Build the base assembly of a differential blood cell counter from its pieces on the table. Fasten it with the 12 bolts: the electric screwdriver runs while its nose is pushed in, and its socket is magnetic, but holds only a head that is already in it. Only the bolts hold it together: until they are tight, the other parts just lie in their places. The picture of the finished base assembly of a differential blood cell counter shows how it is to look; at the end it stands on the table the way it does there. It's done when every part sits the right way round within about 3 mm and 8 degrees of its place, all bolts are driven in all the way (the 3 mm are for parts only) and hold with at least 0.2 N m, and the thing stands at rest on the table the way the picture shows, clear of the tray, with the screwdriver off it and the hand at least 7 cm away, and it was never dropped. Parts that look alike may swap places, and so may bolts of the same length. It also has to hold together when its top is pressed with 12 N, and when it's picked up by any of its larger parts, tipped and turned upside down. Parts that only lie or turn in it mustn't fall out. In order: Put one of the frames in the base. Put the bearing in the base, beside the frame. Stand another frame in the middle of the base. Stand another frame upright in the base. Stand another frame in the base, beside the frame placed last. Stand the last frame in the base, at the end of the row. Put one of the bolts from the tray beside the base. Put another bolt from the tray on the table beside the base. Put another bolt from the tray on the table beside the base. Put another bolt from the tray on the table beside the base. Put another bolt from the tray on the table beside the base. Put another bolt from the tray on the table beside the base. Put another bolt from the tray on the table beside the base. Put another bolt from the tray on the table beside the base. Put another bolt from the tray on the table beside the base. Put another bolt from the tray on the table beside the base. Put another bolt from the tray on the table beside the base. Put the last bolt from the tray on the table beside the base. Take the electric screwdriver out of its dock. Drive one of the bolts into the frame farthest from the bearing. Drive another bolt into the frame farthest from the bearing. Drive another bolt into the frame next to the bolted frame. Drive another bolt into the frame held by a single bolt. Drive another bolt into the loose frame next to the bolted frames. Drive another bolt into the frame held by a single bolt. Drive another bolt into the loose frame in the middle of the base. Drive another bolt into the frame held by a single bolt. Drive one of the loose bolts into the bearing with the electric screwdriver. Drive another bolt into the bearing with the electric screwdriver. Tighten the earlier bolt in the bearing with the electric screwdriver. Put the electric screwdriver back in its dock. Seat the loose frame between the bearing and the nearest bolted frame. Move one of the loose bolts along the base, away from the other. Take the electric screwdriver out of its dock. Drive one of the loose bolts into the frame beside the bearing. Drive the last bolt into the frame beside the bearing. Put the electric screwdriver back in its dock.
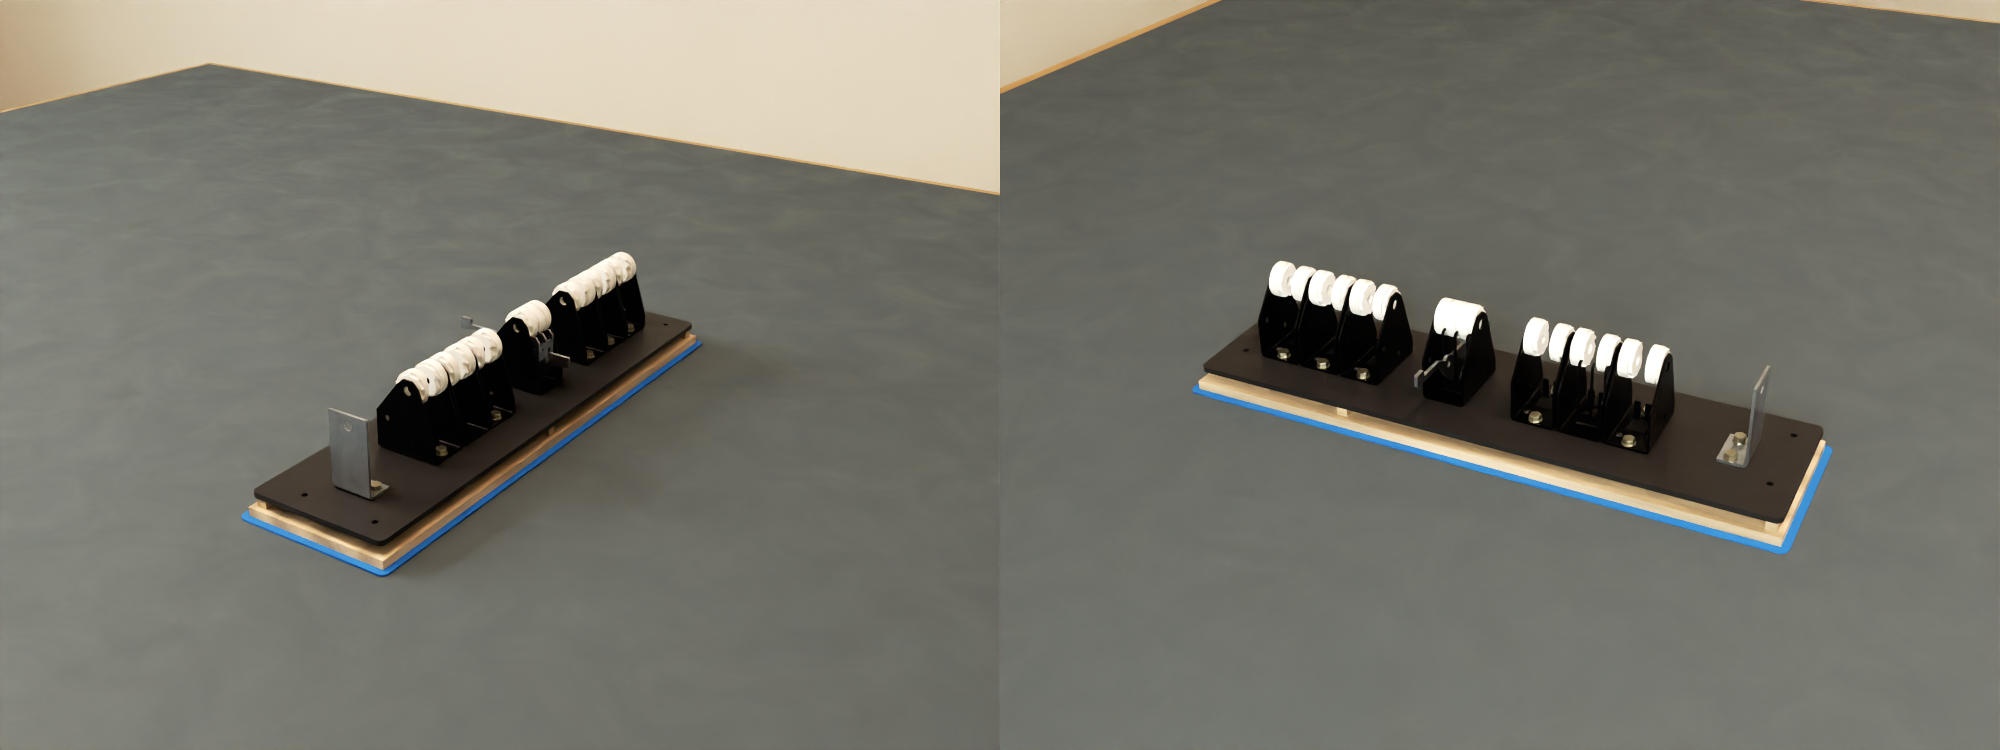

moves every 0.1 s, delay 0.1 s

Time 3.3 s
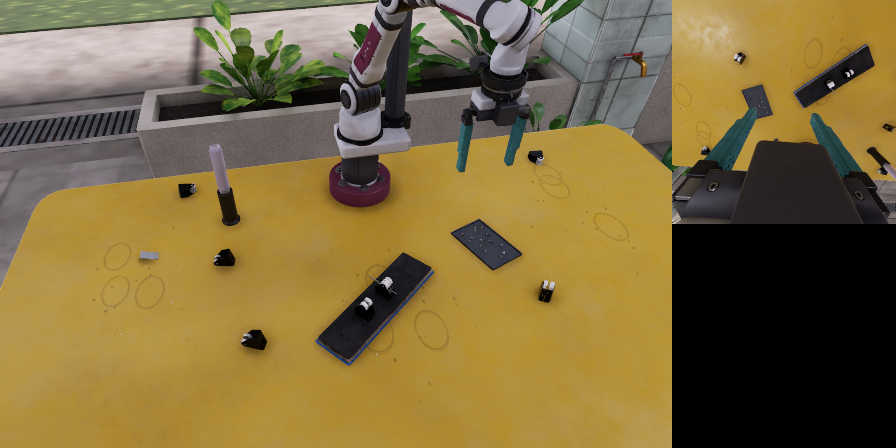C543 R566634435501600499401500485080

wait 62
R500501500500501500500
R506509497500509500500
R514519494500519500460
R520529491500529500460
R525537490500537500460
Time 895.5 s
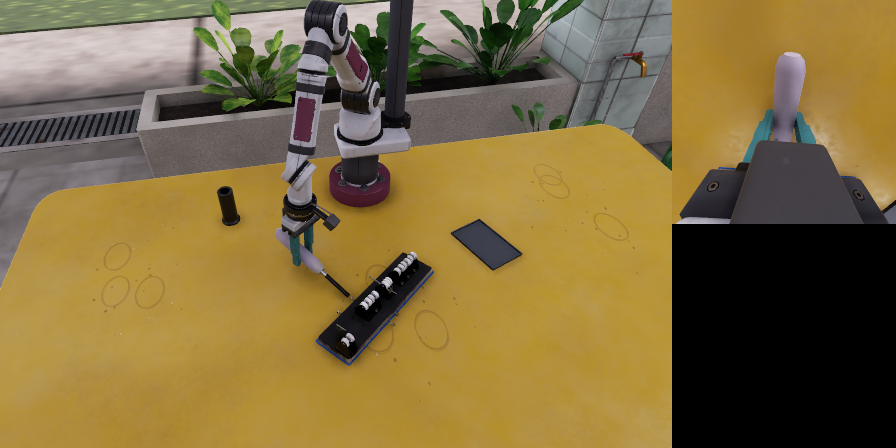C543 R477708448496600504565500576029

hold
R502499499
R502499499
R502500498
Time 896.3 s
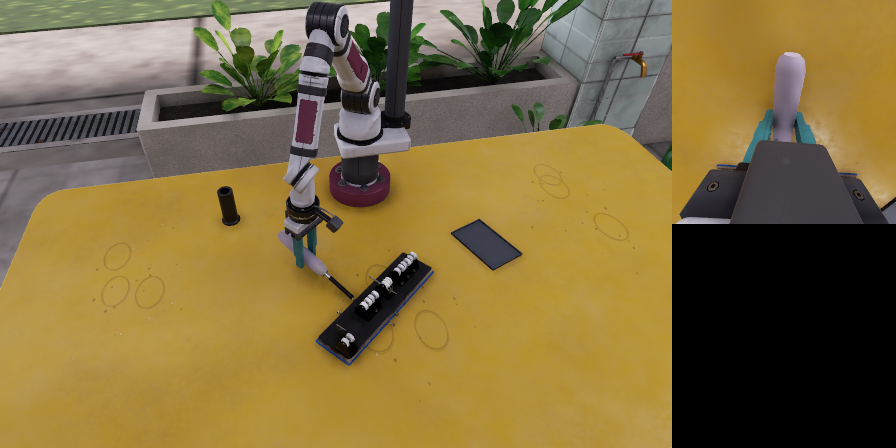C543 R478708447497600503565499576029

R502499499
hold
R502500500
R501500500
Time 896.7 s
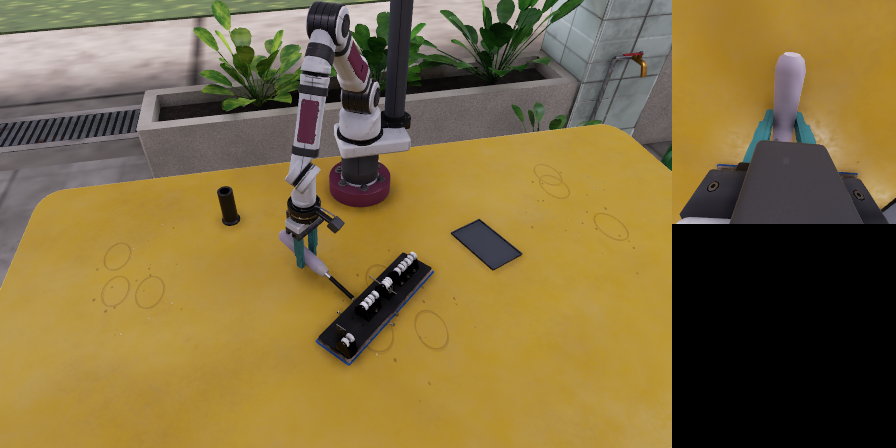C543 R479708447496600504566500575029

R499498501
R497497503
R495497504
R493496505
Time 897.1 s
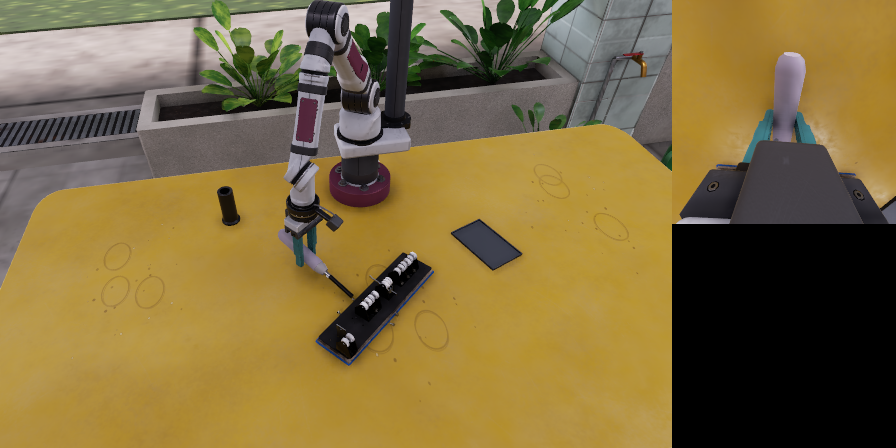C543 R478707448497600504565499576029

R492496505
R494497504
hold
hold
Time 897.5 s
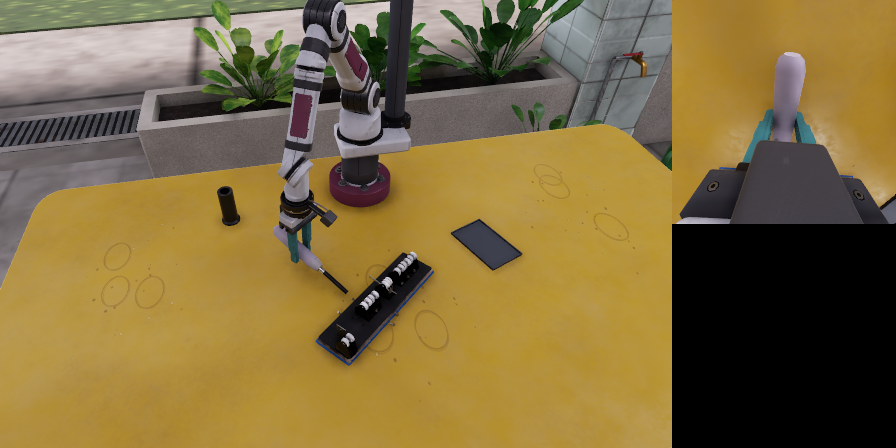C543 R475706450497600504565499576029

hold
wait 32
R501499498499499501500
R502499496
R502499496499499501500
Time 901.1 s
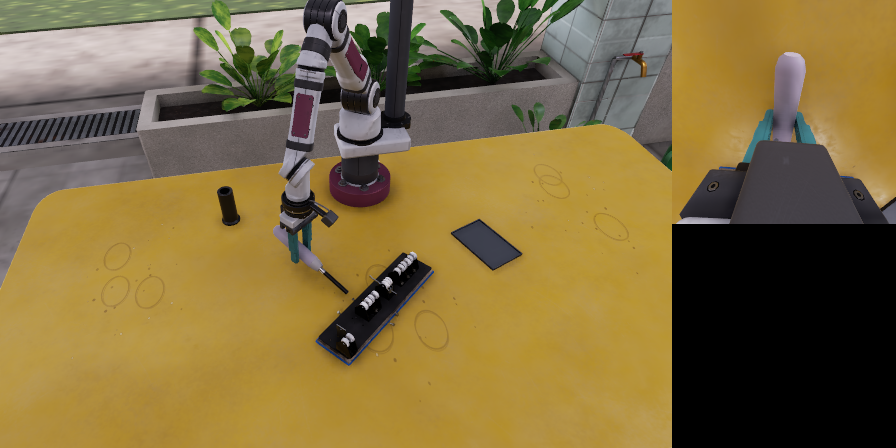C543 R476706449495600503565501576029

hold
hold
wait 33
R501501499
R503503498
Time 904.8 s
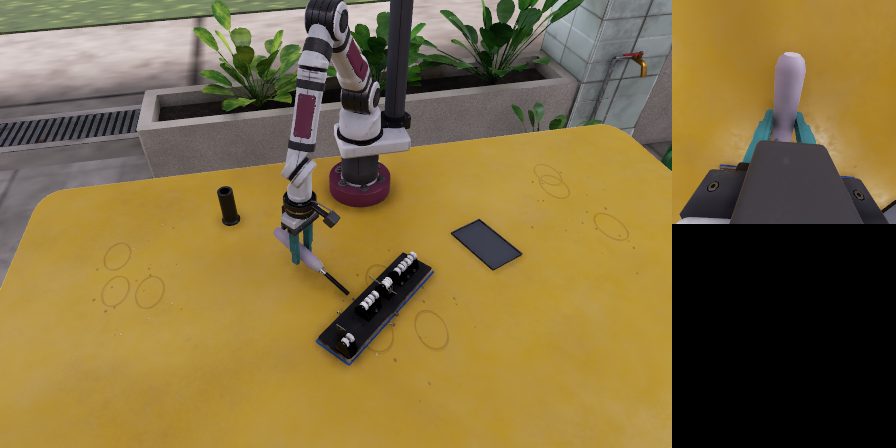C543 R476706448495600502564501577029

R504503497
R504503497
R503501498
R502499499
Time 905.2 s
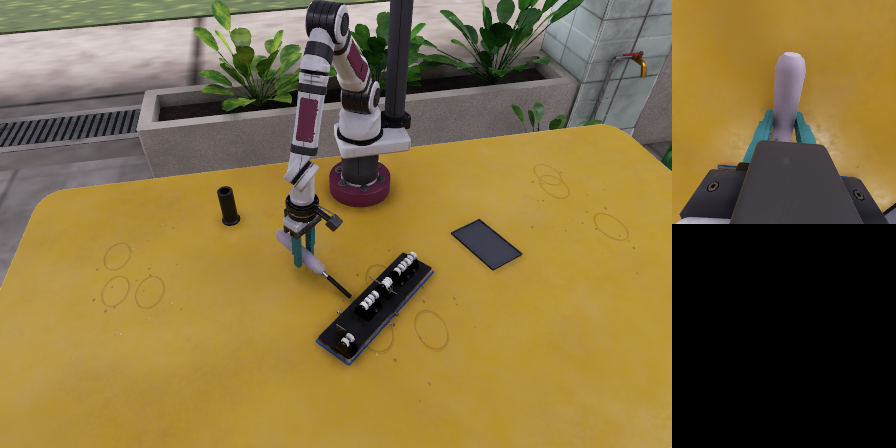C543 R477708447495600502564501576029

R501499499
R501500499
R501500499
R501499499
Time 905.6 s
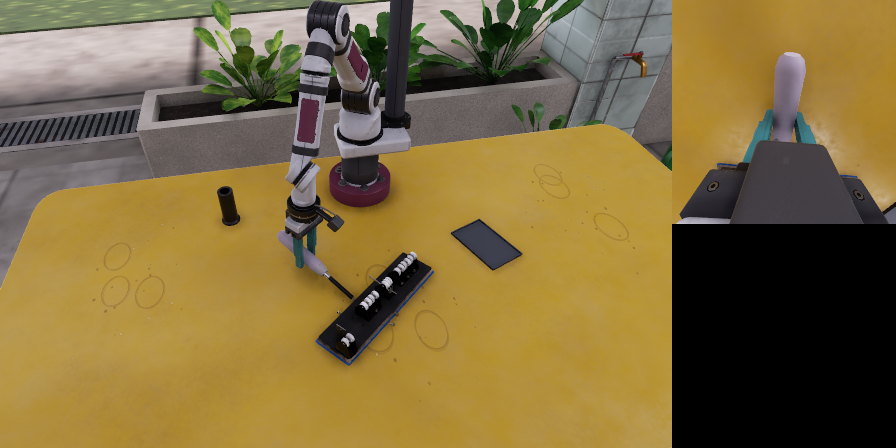C543 R478708447495600502564501577029

R501499499
R502499499
R502499498
hold
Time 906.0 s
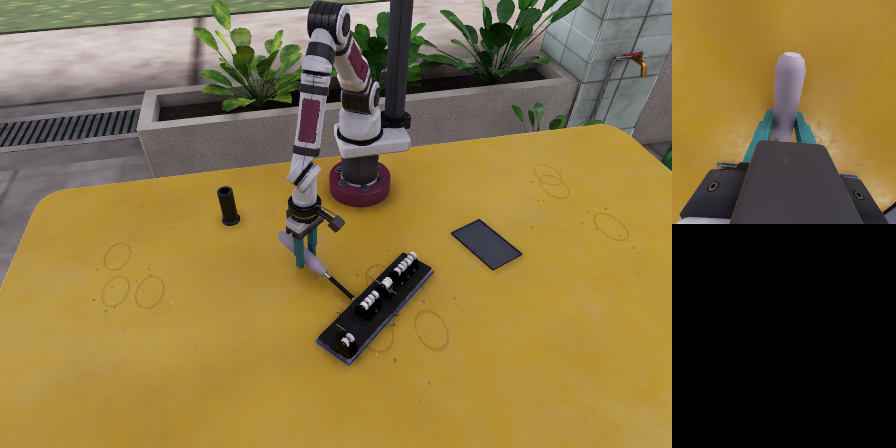C543 R478708447495600502564502577029

R501499499
R501499501
R499498503
R497497504
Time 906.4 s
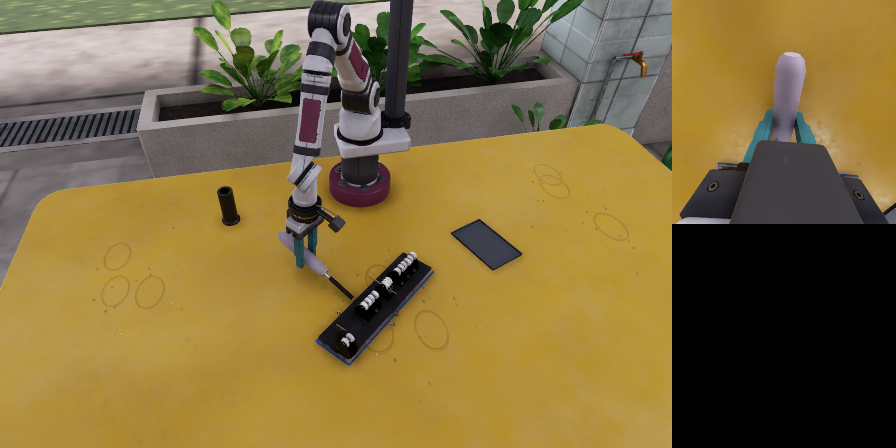C543 R478708447494600502565502576029

R494497505
R492497505
R494497504
hold
